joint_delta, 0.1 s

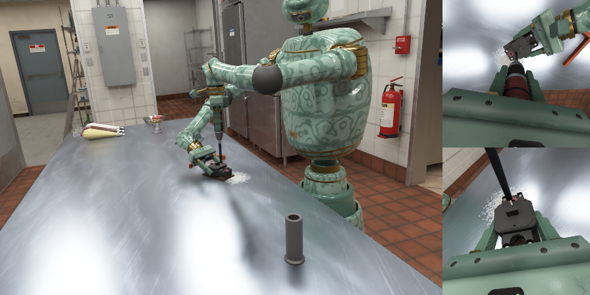R joints 72 17 -98 48 -57 84 -137, 486 -25 25, -41 78 -48, 89 46 0, 65. L joints 95 11 -84 91 124 -117 -78, 472 -2 205, 2 0 -100, -29 -96 0, 34. Torso joints 292. Base. Camera 804 1164 480, -27 -92 -28, -95 30 -8

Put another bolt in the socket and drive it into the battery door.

R500500500501500500501490 L499498503493500500495490
